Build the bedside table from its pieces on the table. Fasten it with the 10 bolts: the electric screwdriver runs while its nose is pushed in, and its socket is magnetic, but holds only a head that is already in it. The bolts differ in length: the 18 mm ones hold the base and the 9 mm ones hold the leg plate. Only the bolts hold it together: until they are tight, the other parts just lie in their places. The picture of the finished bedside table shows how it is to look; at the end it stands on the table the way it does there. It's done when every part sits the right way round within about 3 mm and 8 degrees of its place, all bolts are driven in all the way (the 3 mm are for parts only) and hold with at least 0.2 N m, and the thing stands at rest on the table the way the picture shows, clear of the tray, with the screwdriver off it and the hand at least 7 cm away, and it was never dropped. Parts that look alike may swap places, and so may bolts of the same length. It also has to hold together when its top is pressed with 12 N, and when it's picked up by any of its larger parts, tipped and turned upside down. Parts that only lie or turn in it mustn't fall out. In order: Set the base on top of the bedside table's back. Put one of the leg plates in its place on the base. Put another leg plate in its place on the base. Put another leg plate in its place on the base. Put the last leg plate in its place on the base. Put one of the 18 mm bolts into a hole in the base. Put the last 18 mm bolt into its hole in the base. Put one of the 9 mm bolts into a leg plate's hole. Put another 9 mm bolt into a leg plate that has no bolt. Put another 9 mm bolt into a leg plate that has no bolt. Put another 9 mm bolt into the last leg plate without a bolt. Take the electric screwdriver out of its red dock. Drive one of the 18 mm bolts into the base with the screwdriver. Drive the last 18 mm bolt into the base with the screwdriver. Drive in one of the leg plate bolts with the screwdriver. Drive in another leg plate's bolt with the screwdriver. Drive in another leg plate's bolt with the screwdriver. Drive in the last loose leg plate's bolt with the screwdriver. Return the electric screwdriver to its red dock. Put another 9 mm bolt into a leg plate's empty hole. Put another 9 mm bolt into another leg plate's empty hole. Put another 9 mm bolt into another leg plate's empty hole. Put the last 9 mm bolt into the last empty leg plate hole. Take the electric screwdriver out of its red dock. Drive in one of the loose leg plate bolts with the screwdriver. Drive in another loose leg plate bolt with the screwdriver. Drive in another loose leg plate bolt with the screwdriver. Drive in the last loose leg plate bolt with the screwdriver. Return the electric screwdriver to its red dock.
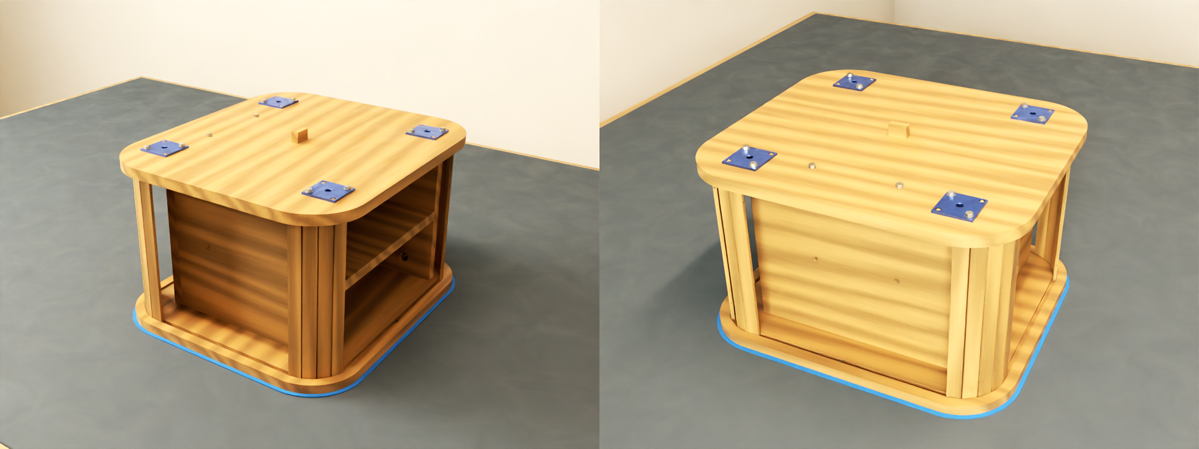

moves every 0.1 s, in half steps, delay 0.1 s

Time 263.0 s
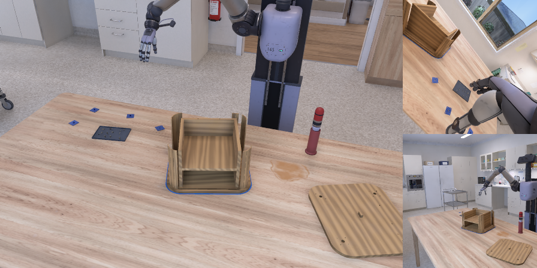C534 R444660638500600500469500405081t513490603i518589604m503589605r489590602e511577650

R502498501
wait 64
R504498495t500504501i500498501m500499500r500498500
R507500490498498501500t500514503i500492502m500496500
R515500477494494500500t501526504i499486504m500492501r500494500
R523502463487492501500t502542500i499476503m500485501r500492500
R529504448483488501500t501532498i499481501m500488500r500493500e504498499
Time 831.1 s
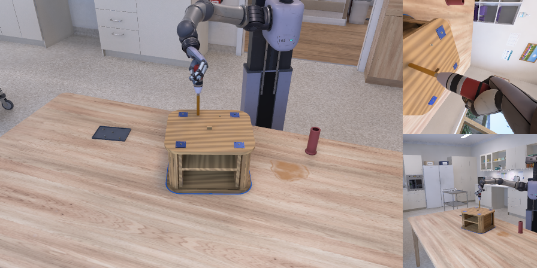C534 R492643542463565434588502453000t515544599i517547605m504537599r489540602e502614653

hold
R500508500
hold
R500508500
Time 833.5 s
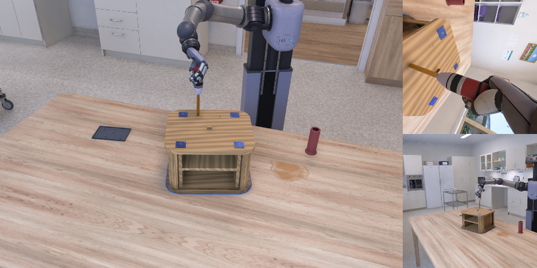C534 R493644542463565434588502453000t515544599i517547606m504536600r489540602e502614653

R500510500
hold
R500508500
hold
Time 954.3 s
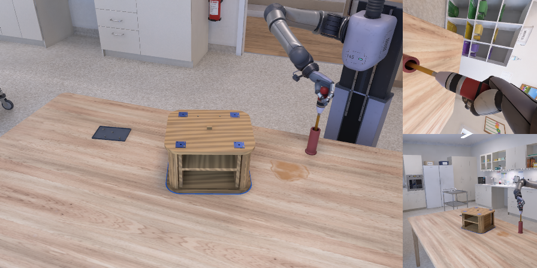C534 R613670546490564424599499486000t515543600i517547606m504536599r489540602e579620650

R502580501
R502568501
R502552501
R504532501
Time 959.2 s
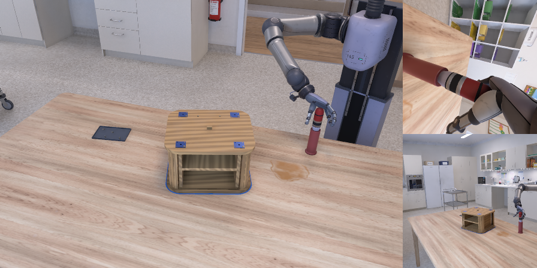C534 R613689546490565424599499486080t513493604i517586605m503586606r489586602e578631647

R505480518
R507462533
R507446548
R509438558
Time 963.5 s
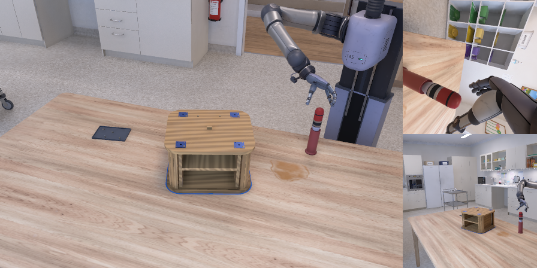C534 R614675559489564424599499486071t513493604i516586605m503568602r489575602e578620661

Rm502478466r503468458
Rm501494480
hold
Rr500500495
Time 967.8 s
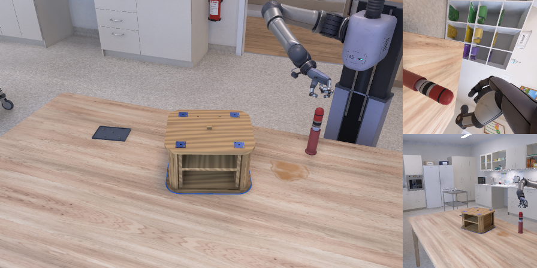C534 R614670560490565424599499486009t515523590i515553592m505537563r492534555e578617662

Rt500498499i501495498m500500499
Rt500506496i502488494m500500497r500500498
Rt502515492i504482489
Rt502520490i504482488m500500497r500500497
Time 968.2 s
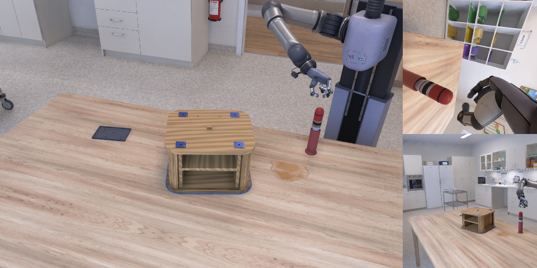C534 R614669559490565424599499486002t514527589i516545589m505537561r492534554e578617662

Rt502514494i502492495m500500497
Rt499496504i498510505m500500502r500500502 B500499501
Rm500500502 B501495503
R502498501t500495503m500500502 B503489507
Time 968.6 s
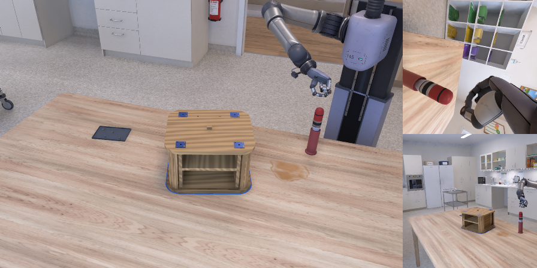C534 R615669559490565424599499486000t515532588i516544589m505537560r492534554e578617662

Rm500500502 B504483511
B505478514
B507472517
B508467521
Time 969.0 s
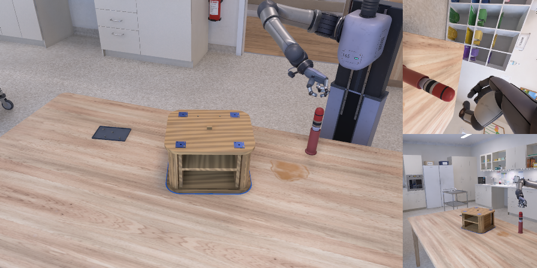C534 R610669561493565424599499490003t515528590i515551592m505537562r492534555e569617663

B510462525
B511457528
B512453530
B513449533
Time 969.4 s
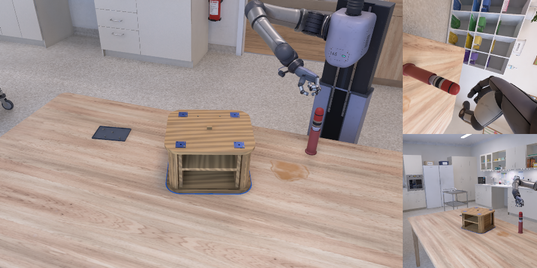C534 R601669564499565424600499498003t515528590i515551592m505537562r492534555e552617662

B515445536
B516441538
B516438540
B517435542
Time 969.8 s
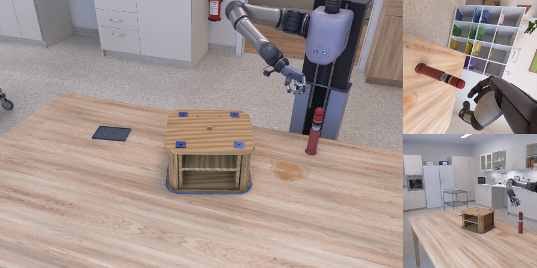C534 R587669567508565424600499509003t515528590i515551592m505537562r492534555e528617658

B518432544
B519431545
B519430546
B520429546
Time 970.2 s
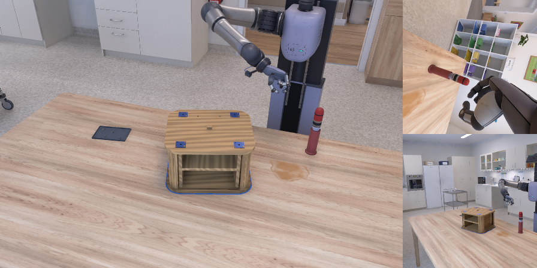C534 R574669568516564425598499521003t515528590i515551592m505537562r492534555e501617651

B520427546
B520427547
B519428547
B519429546
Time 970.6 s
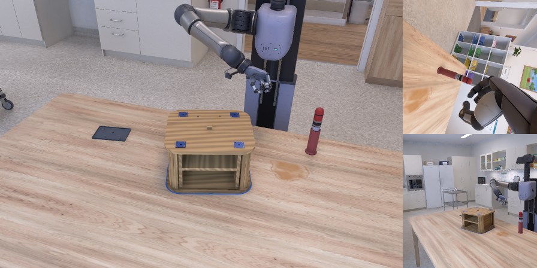C534 R555669567528564429593499536003t515528590i515551592m505537562r492534555e473617639

B519430545
B519432544
B518434543
B517436542
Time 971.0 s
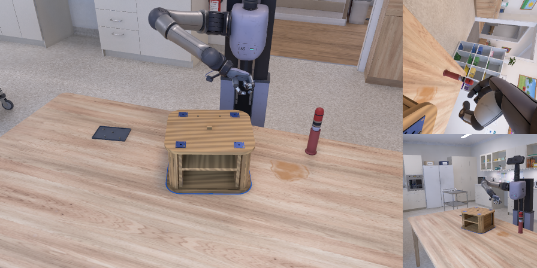C534 R540669563537564433588499548003t515528590i515551592m505537562r492534555e449617624

B516439540
B515442537
B514446534
B513450532
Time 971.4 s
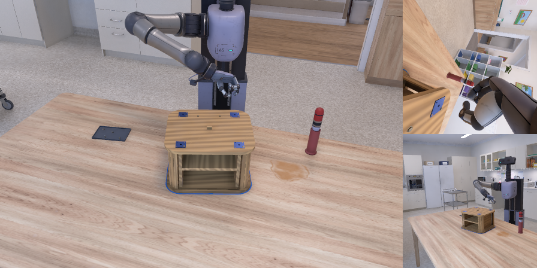C534 R528669560544564437582499557003t515528590i515551592m505537562r492534555e430617609

B512455530
B511459527
B509464523
B508469520
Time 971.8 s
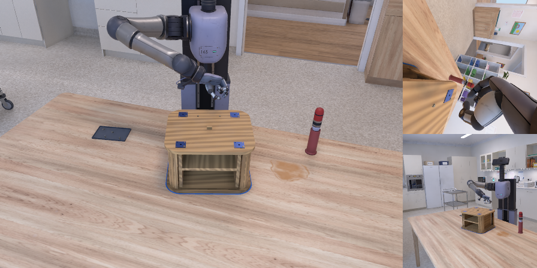C534 R519669555549565441577499563003t515528590i515551592m505537562r492534555e418617597

B506474517
B505480513
B503486509
B502491505
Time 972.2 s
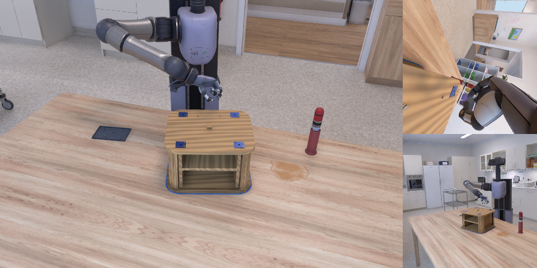C534 R514669553552564444574499567003t515528590i515551592m505537562r492534555e412617590

hold
hold
hold
hold
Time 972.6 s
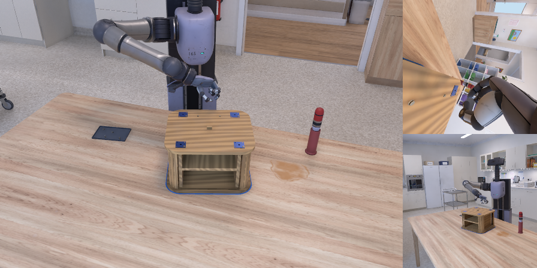C534 R514669552552565444574499567003t515528590i515551592m505537562r492534555e411617590

hold
hold
hold
hold
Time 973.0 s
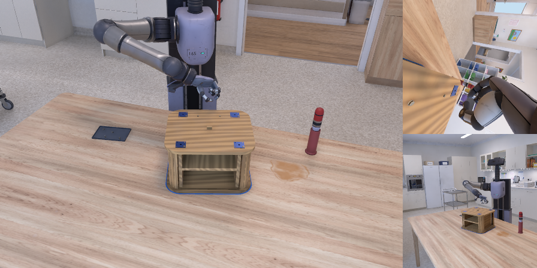C534 R514669552552565444574499567003t515528590i515551592m505537562r492534555e411617590

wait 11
R495498505501500502500
R481498507503500503500
R456498515506500508500
R431498522511498511500
R406496532517498515500
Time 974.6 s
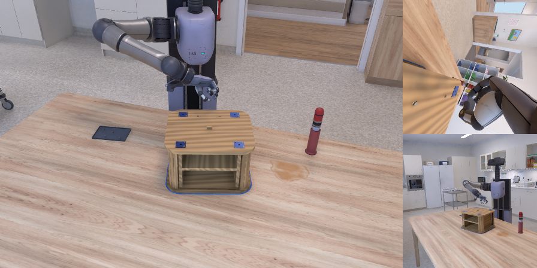C534 R509669554550567445574500567003t515528590i515551592m505537562r492534555e407616593

R387494539520498518500
R378492543521498520500
R376494542521496522500
R379496541523496523500
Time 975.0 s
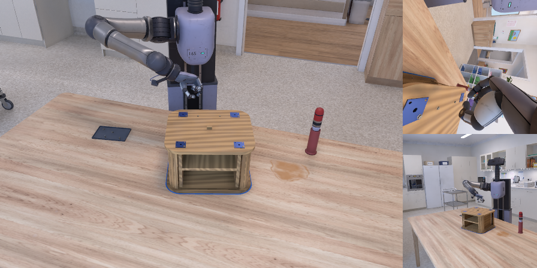C534 R491669559544576453573500568003t515528590i515551592m505537562r492534555e397618606

R379500539523496523500
R379500539523498523500
R377500538523498523500
R375498540523498523500
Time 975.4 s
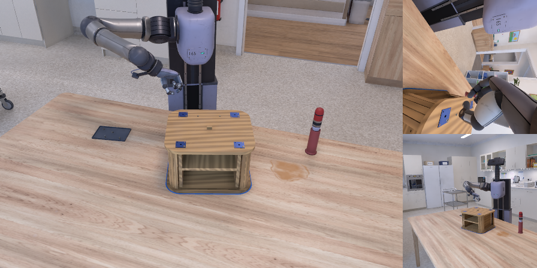C534 R469669566534587464572501570003t515528590i515551592m505537562r492534555e390624618

R373496539523498523500
R375506538523498523500
R378520536523498523500
R387548533521498520500
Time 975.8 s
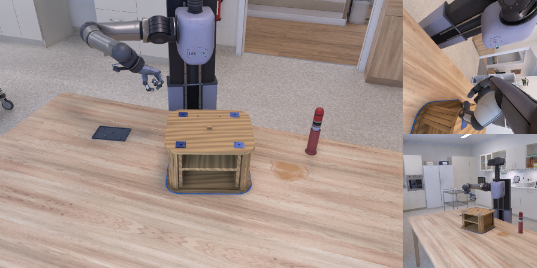C534 R452669572526593473571501570003t515528590i515551592m505537562r492534555e386633628

R400574530517498519500
R411594527516498517500
R419604523514498516500
R423608522513498514500
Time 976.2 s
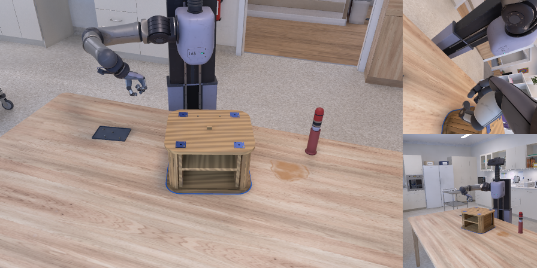C534 R435681576517597482570501571003t515528590i515551592m505537562r492534555e386640634

R426610521513498514500
R427610523513498514500
R427612523513498514500
R429612524513498514500
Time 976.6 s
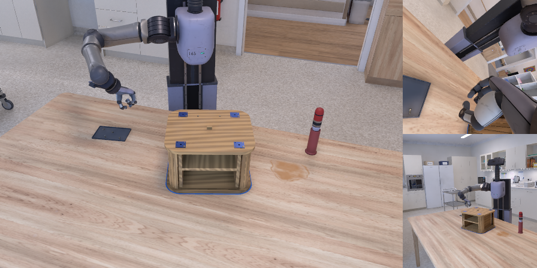C534 R423698580511599489570500572003t515528590i515551592m505537562r492534555e386641635

R431612524513498514500
R433606523511498513500
R438600522509498513500
R449580519507500510500
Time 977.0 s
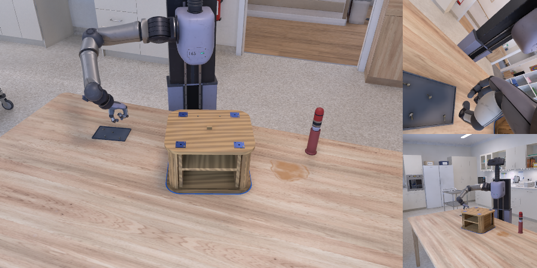C534 R412716584504600496569500572003t515528590i515551592m505537562r492534555e386637629

R463558514506500508500
R477534508
hold
R498504501499500502500
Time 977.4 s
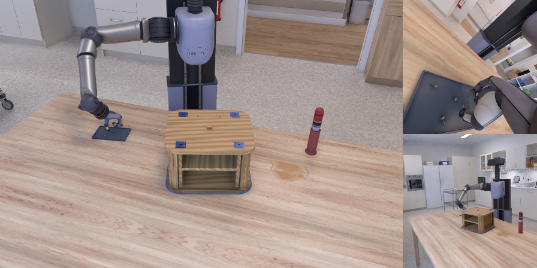C534 R405726586500600500569500572003t515528590i515551592m505537562r492534555e388634622

hold
R502498501
hold
hold
